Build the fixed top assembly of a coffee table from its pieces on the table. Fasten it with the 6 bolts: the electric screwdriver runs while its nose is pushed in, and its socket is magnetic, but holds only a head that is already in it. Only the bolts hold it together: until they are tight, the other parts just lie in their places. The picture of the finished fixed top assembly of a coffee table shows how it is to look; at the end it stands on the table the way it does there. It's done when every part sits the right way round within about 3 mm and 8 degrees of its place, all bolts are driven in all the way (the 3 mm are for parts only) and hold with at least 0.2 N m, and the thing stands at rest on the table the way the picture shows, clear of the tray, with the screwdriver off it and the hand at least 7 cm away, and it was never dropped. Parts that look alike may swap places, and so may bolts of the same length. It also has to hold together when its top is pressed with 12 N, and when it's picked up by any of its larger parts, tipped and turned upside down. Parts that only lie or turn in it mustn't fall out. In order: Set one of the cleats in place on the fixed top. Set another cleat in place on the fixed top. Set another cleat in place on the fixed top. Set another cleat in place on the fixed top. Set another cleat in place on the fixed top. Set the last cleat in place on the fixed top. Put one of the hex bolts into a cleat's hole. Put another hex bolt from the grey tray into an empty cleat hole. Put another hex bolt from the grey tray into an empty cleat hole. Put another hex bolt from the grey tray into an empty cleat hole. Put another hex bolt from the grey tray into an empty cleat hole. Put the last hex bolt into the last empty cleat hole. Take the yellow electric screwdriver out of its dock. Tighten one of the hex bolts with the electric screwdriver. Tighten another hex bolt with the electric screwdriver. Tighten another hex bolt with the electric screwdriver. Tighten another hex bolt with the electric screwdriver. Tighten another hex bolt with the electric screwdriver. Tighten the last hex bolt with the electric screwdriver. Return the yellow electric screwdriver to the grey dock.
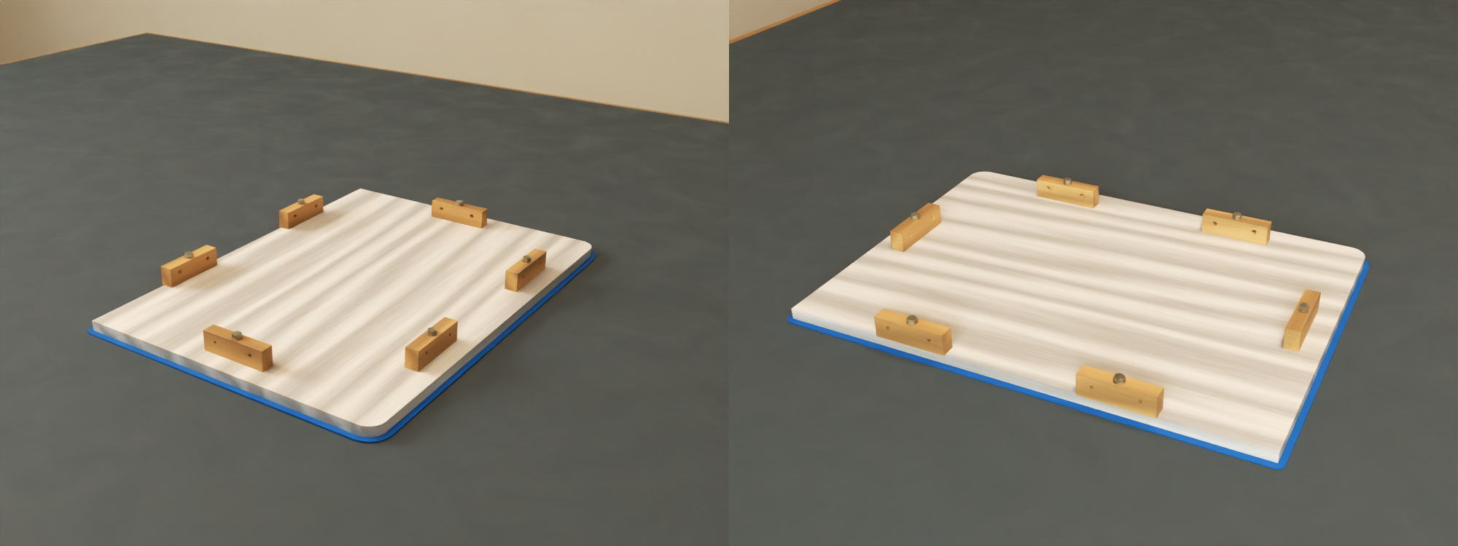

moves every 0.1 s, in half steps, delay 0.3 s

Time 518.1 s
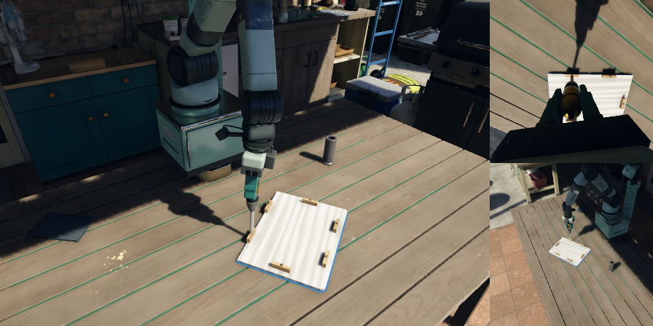C534 R503634419493600502521500598032e495507460

hold
hold
hold
hold
R499508502
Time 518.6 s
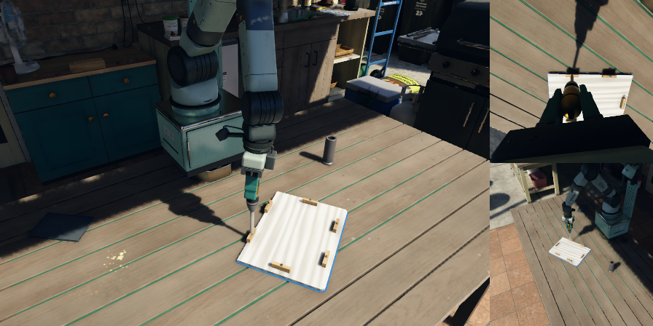C534 R503635419492600502521500598032e496508460

hold
hold
hold
hold
hold
